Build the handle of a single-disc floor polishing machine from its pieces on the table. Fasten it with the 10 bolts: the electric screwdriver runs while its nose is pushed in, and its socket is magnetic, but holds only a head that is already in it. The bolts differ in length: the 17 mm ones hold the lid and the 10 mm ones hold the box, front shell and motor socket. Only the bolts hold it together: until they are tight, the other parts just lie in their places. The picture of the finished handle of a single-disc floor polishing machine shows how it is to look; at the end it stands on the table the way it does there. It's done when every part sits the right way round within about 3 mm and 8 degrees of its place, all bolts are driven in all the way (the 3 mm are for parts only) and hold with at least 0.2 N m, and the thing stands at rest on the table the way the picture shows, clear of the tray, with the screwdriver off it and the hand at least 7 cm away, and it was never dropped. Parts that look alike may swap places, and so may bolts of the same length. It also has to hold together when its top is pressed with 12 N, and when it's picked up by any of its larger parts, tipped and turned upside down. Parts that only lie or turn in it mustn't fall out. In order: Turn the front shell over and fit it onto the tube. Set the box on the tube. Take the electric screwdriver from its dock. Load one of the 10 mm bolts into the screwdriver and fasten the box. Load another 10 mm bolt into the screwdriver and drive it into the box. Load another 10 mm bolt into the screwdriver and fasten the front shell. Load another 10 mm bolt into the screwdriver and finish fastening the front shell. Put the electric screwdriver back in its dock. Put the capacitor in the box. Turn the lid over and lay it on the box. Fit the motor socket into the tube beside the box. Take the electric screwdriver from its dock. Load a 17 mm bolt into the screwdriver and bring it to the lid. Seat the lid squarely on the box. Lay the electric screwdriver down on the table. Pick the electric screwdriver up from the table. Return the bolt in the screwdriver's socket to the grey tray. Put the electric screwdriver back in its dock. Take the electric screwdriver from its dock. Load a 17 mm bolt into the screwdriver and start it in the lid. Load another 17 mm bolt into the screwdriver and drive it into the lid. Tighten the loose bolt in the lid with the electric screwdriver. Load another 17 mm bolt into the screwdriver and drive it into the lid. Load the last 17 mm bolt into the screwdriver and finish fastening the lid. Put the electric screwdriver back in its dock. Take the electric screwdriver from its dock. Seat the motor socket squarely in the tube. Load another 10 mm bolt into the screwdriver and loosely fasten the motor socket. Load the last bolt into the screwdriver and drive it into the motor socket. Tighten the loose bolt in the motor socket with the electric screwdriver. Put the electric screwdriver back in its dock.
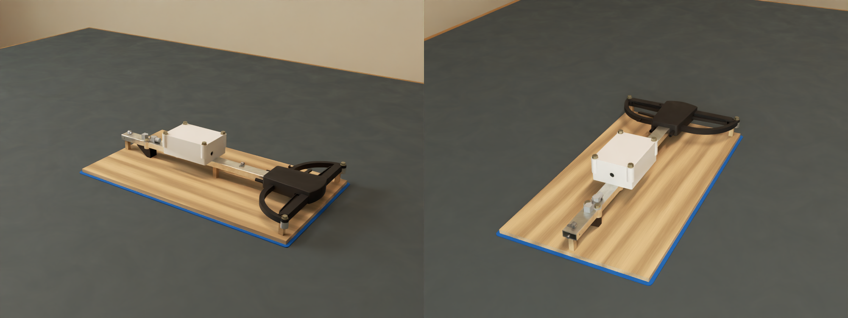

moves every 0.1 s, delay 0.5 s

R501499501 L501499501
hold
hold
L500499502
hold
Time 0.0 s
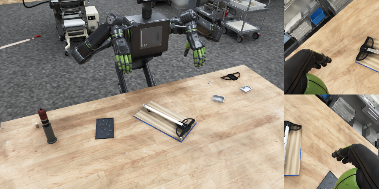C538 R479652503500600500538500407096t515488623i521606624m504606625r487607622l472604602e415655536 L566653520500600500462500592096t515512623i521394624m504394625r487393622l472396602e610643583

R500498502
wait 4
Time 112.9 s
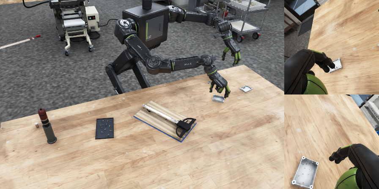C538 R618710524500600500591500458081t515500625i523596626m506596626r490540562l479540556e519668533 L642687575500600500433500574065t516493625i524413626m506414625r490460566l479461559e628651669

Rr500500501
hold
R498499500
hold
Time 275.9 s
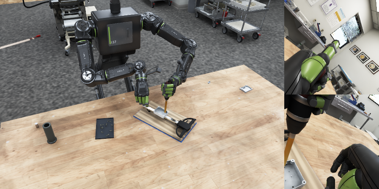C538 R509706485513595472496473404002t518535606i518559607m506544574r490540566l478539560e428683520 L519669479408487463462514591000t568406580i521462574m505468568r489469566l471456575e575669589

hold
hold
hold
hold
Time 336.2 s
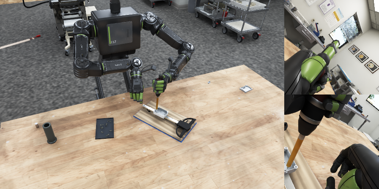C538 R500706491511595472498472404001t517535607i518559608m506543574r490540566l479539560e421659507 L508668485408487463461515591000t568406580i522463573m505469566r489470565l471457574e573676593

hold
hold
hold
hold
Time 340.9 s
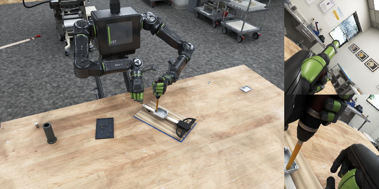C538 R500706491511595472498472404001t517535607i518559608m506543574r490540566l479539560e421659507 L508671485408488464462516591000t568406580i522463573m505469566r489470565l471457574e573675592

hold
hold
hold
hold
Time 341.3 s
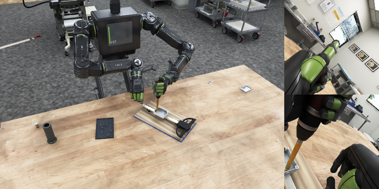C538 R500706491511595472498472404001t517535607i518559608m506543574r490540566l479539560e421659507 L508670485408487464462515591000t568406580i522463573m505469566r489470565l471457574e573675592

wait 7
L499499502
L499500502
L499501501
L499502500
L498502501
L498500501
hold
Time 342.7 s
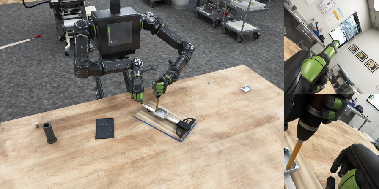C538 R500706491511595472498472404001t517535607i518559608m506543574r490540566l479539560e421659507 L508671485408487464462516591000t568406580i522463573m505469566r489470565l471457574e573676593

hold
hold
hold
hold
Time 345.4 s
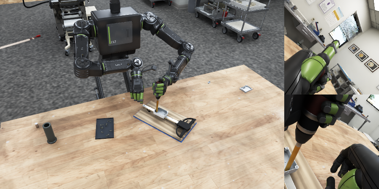C538 R500706491511595472498472404001t517535607i518559608m506543574r490540566l479539560e421659507 L508673485408487464462516591000t568406580i522463573m505469566r489470565l471457574e573676592

hold
hold
hold
hold
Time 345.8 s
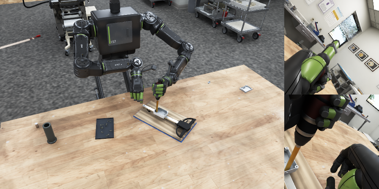C538 R500706491511595472498472404001t517535607i518559608m506543574r490540566l479539560e421659507 L507674486407488464462517591000t568406580i522463573m505469566r489470565l471457574e572676592

hold
R496498500 L500505501
R492497499501501500500
R483497494502503499500e485496497
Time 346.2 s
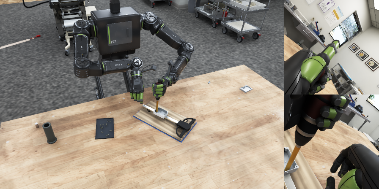C538 R500706491511595472498472404001t517535607i518559608m506543574r490540566l479539560e421659507 L507674485407488464462516591000t568406580i522463573m505469566r489470565l471457574e572676592

R471498488503506497500i500499500
R461502482504508496500
R456506480506510496500e459501500 L500505500
R454507479506511496500
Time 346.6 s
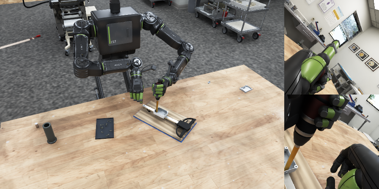C538 R498705491511595472498472404001t517535607i518559608m506543574r490540566l479539560e420659507 L507674485407488464462516591000t568406580i522463573m505469566r489470565l471457574e572676592

R453506478506511496500
R453506476507511496500e458497506
R452506475507512496500
R453506475506512496500
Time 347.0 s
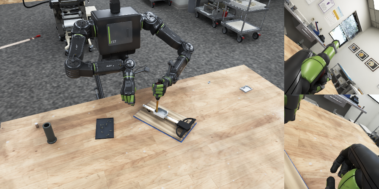C538 R481707483513597478483480403001t517535607i518559608m506543574r490540566l479539560e405659506 L507674485407488464462516591000t568406580i522463573m505469566r489470565l471457574e572676592

R453506477506511497500e466494511
R459508480506509497500 Le497506502
R469510485504507498500
R481511492503505499500 Lm500498495
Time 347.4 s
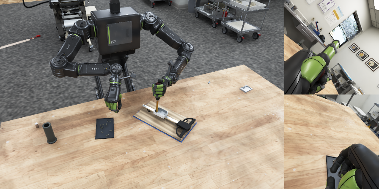C538 R463709474516597484468490406001t517535607i518559608m506543574r490540566l479539560e387658509 L507674485407488464462516591000t568406580i522463573m505469566r489470565l471457574e572676592

R492507496
R498505500 L501505501
hold
hold
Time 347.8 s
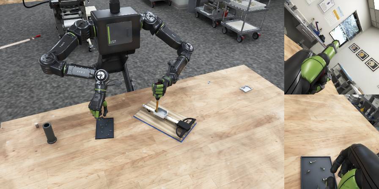C538 R446714465518598490455499411001t517535607i518559608m506543574r490540566l479539560e375657513 L507674485408488464462516591000t568406580i522463573m505469566r489470565l471457574e572678593

hold
L501505501
hold
hold
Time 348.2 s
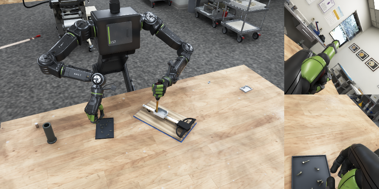C538 R444716464519598491454500411001t517535607i518559608m506543574r490540566l479539560e374658514 L507674485408488464462516591000t568406580i522463573m505469566r489470565l471457574e572678593

hold
L500505502r500498495
Li500500497
hold
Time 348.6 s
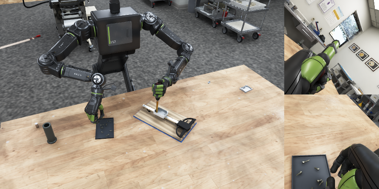C538 R444716464518598491454500411001t517535607i518559608m506543574r490540566l479539560e374658514 L507674485408488464462516591000t568406580i522463573m505469566r489470565l471457574e572678593

hold
hold
hold
hold
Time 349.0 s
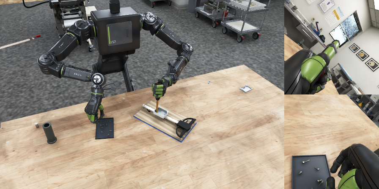C538 R444716464518598491454500411001t517535607i518559608m506543574r490540566l479539560e374658514 L507674485407488464462516591000t568406580i522463573m505469566r489471565l471457574e572678593

R500499500 L501499501
L501486501
L501478501
L500480501i500500496
L500493502
hold
Lm500498495
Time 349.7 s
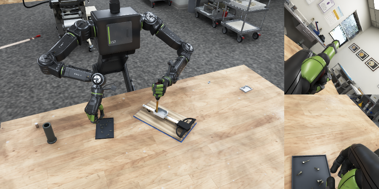C538 R444716464518598491454500411001t517535607i518559608m506543574r490540566l479539560e374658514 L507673485408489464462515591000t568406580i522463573m505469565r489471565l471457574e572677593

hold
hold
hold
hold
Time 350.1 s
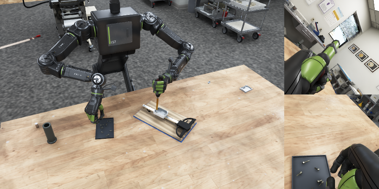C538 R444716464518598491454500411001t517535607i518559608m506543574r490540566l479539560e374658514 L508668485408487464462516591000t568406580i522463572m505469565r489471564l471457574e573676593

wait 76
R500502500501500500500
R501506499502499499500t500498500i500502500
R502513499503498498500
R503519499503498498500
R503522500503499499500
R502520500502499499500e505506499
R501517501501499499500
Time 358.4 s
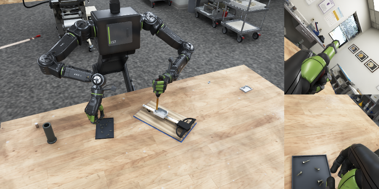C538 R444718464519598492454502411002t517535607i518559608m506543574r490540566l479539560e374658514 L508668485408487464462516591000t568406580i522463572m505469565r489471564l471457574e573676593

R500511500
R500507501
R500504501
Ri499502501
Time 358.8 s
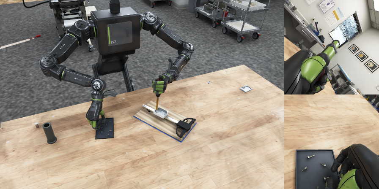C538 R446727463521598497456507410004t517533607i518561608m506543574r490540566l479539560e376662514 L508668485408487464462516591000t568406580i522463572m505469565r489471564l471457574e573676593

hold
hold
Rt500499500i499503502
hold
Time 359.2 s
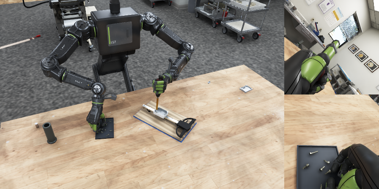C538 R446730463522598497456507410003t517533606i518560607m506543574r490540566l479539560e376663514 L508668485408487464462516591000t568406580i522463572m505469565r489471564l471457574e573676593

R500503502t501500500i499502502
Rt500503499i500499501m500500499r500500499l500500499
Rt500506498i500497500m500500497r500500497l501500498
Rt501506498i501496499l501500497
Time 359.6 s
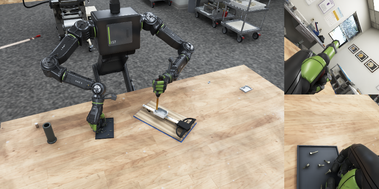C538 R446730463522598497456506410004t517533606i518560606m506543574r490540566l479539560e376663514 L508668485408487464462516591000t568406580i522463572m505469565r489471564l471457574e573676593

Rt500503499i500498500m500500497r500500497
Rt500502499i500498500m500500497r500500497l501500497
Rt500502500i500498500m500500497r500500497
Rt500502500i500497500m500500497r500500497l500500498
Rt500503500m500500497r500501497l500500498
Ri500497500m500500497l500501498
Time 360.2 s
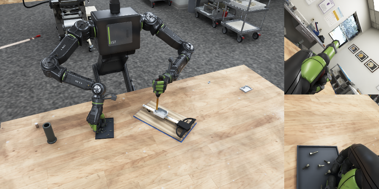C538 R446730463522598497456506410000t518538604i519557605m507543571r490540563l479539557e376663514 L508668485408487464462516591000t568406580i522463572m505469565r489471564l471457574e573676593

Rt500501502i500498503m500500507r500500507l500500506
Rt500501502
R500503503t500502502i500498502l500500505
Rt499500500i500500501
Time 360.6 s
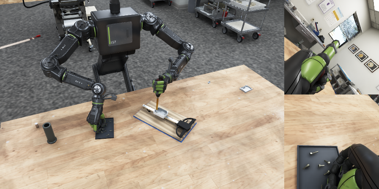C538 R446730463522598496456506410000t518541604i519555605m507543567r490540559l479539554e376663514 L508668485408487464462516591000t568406580i522463572m505469565r489471564l471457574e573676593

Rt500503498i500497499m500500499r500500499l500500499
Rt501505497i501495498m500500497r500500497l500500497
Ri501495498l501500497
R499502503m500500497r500500497 L499498501
